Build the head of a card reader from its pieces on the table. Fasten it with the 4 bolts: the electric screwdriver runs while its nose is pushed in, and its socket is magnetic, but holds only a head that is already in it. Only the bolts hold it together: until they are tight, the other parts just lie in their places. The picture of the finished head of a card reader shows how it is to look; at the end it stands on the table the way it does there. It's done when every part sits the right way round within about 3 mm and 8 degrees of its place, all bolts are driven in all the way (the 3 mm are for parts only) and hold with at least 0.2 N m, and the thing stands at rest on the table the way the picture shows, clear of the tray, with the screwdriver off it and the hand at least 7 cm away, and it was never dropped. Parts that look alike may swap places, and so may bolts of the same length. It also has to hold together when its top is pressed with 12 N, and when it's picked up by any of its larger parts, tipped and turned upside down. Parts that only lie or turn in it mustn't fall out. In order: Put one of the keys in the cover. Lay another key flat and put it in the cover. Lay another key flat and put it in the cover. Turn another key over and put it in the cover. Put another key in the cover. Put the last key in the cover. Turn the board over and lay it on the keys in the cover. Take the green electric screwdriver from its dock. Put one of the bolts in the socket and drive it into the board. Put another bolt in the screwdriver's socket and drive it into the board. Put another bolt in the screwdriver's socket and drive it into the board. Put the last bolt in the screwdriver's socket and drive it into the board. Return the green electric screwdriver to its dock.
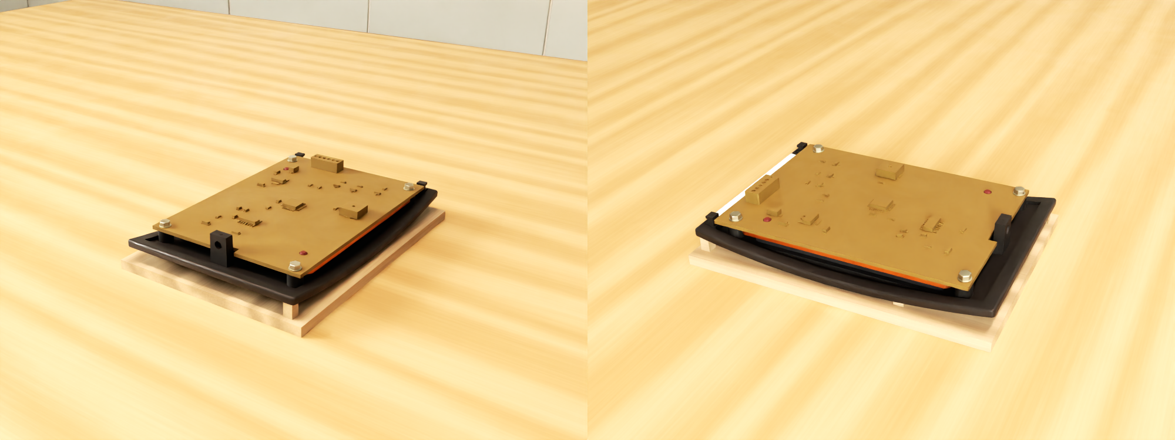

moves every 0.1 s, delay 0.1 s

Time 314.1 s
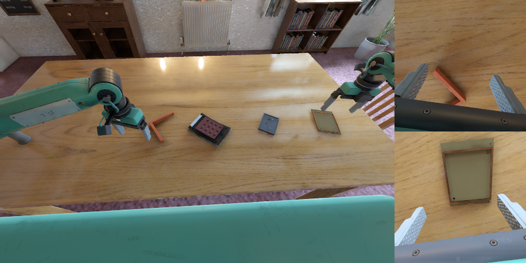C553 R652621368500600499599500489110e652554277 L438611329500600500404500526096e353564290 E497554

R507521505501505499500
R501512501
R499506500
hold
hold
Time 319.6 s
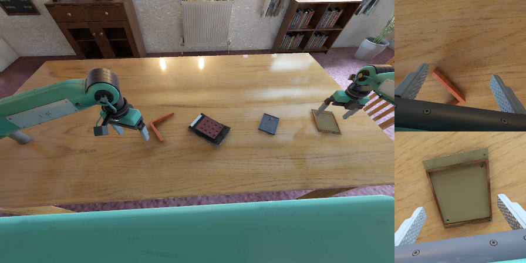C553 R655631372500600501599500483110e650556280 L438611328501600500404501527096e353564290 E497554

R503507512502499500500
R503507511503499500500
R502505508
R500503504502500500500
hold
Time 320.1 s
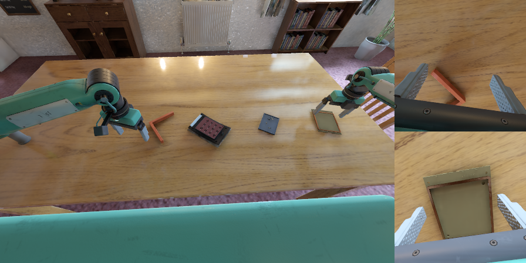C553 R656634377499600505599502484110e648558284 L438611328501600500404501527096e353564290 E497554

hold
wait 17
R499499500
R500500500
R500501500499500500500
R501504500
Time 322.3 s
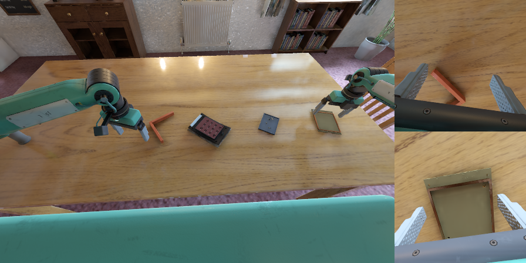C553 R657635377499600505599502484110e648558284 L438611328501600500404501527096e353564290 E497554

R501506501499500499500
R501507500
R499507500
R499505499
R499502500
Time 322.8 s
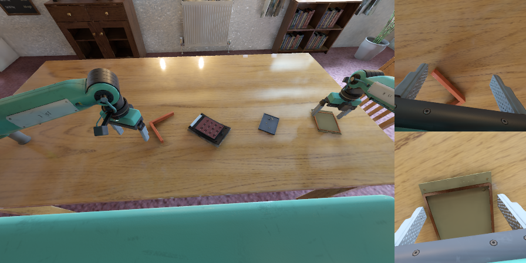C553 R657639378500600504599501484110e647560286 L438611328501600500404501527096e353564290 E497554

hold
hold
hold
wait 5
R499498499500500500494
hold
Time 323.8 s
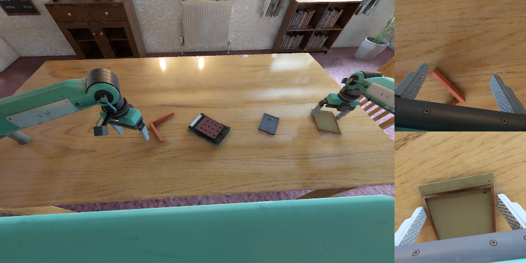C553 R657639378500600504599501484104e647560286 L438611328501600500404501527096e353564290 E497554

R499499499500500500494
hold
hold
hold
R500499499500500500494
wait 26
R499499499
hold
hold
hold
hold
hold
hold
hold
hold
hold
hold
hold
hold
hold
hold
hold
hold
hold
R499498499
R499495499
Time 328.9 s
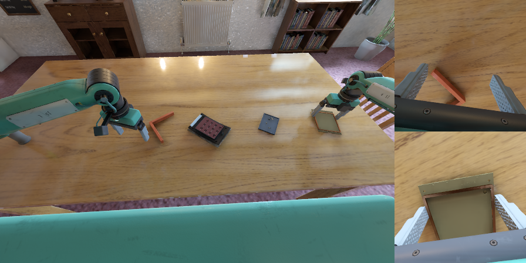C553 R657639378500600504599501484103e646560286 L438611328501600500404501527096e353564290 E497554

R499491499
R499483499501499500500
R498476498502498499500
R493468497504495499500 L499497499
R486463498508491500500 L499493500500500500504
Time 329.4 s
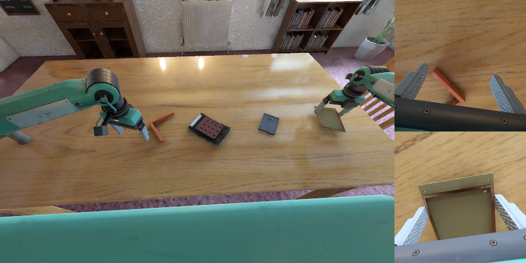C553 R656630377501600507599500487103e649557282 L438610328501600500404501527096e353563289 E497554

R479462497513485500500 L501487500501501500500
R473461497517480501500 L505482501503502499500
R469460497520477503500 L514479503506504498500
R469460499521475504500 L524479505508506497506
R468460499521474506500 L537481508512508495500
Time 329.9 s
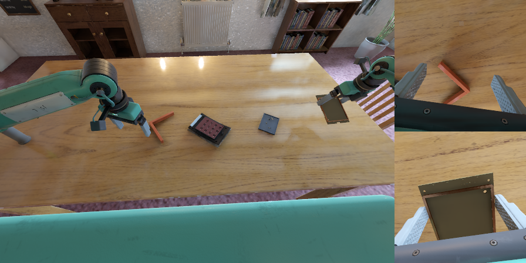C553 R643610377491593535597501523103e656552265 L444601330503600507405501532106e356561294 E497554

R466460499521474508500 L547483509515511494503
R462466496520474510500 L549486509517512493500
R457471493519474512500 L549489510517513491500e521503521
R453479491517475513500 L547494511516513490500
R451485489516475515500 L548496512516513489500
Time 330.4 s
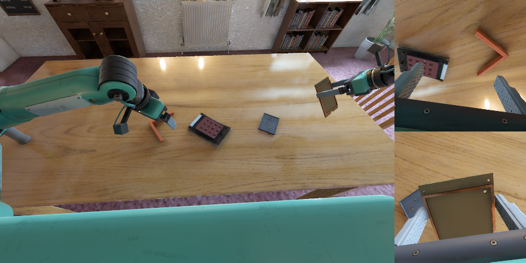C553 R625595375458574552579501562103e657550255 L466595335518594530413501550109e365561304 E497554

R449490488515475516500 L549497511516512489500
R447492486514475518500 L551497510516512488500
R447493485511475519500e497503516 L551497510515513487500e520519510
R448494485509475520500 L550498510514513486500
R447495485508474520500 L551499510514513486500
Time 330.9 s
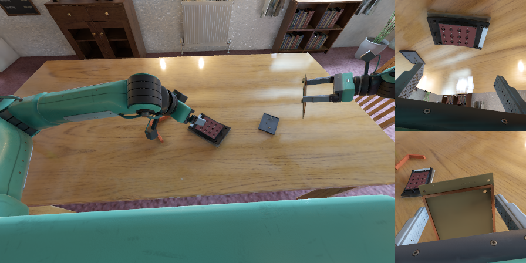C553 R595591367415540535539501592103e657553258 L496594342548574548429501570109e378572313 E497554

R446496485507474521500 L553501510513513485500e523528507
R447497485504474522500e487518543 L552500509512512485500
R449500485502474523500 L550500507511512484500
R449501484500474523500 L550501505511513484500
R452505482498475522500 L548505505510512484500
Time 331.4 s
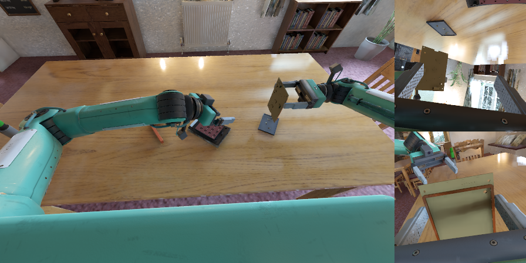C553 R568591359400500491491501600103e649564279 L524594347575547546447501585109e391586315 E497554

R457503483497477519500e473527544 L542506505508511485500e523528498
R465501486497481516500 L533506504507509487500
R475499490497487511500 L522504503505506491500
R485500493498492506500 L513502501503503495500
R494499496499496503500 L505500500501502497500
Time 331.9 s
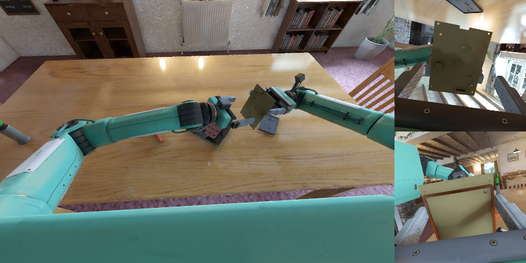C553 R552592353411474463462500592103e639574294 L540596349588527539460500592109e401597314 E497554

R497499498
L498500500500500500500
hold
hold
hold
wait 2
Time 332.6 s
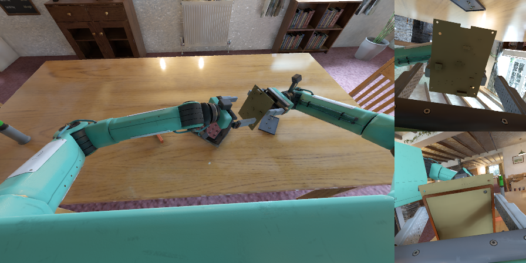C553 R552592353412473462460500592103e638575295 L540597349589526538461500592109e401597314 E497554

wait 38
L501499499
L503499500
L507500502e508498504
L512501503500499501500
L515502504
L514503504
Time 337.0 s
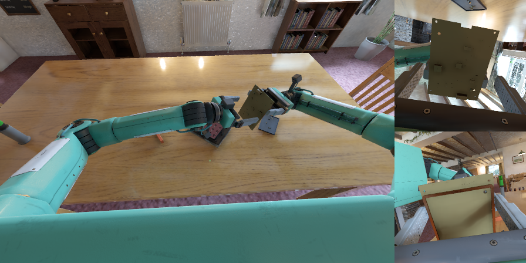C553 R552592353411473462460500592103e638575295 L545597350588527539460500592109e406597316 E497554

L511503503
L509503502e510499504
L507501502
L505500501
hold
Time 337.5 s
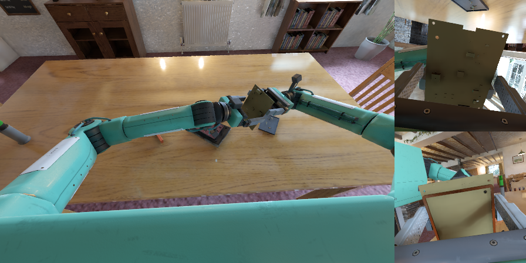C553 R552592353411473462460500592103e638574295 L550599352588527539460500592109e411597317 E497554

hold
hold
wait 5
L499499499500500500494
hold
L499499499500500500494
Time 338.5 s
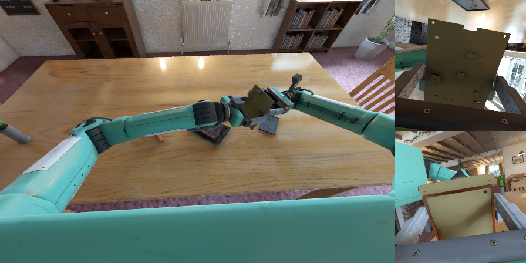C553 R552592353412473462460500592103e638574295 L551599353588527539460500592103e411597317 E497554

hold
L500499499500500500494
hold
hold
L499499499
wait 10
R499499499501500500514
hold
hold
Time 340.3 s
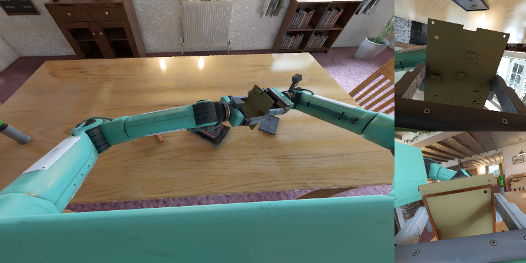C553 R552592353412473462460500592110e638574295 L551599353588527539460500591102e411597317 E497554

hold
hold
R500499499
R501500500
R505501502
R509502505
